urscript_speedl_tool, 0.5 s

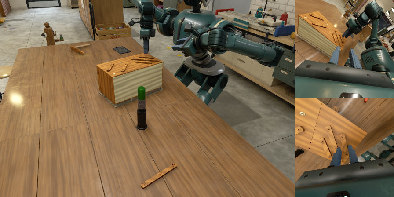R -7 400 1124, -1 100 -1, 17 1 98, 23. L 130 304 924, -56 34 75, 59 -47 65, 30. Base. Camera 1373, 0 53 85, 100 0 0

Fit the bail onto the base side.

speedl(in_tool([0.129, 0.114, -0.074, 0.13, -0.15, 0.00]), a=5) # right
rq_move(202) # right
speedl(in_tool([0.000, 0.000, 0.000, 0.00, 0.00, 0.00]), a=5) # left
rq_move(186) # left
set_base([0.000, 0.000, 0.000])
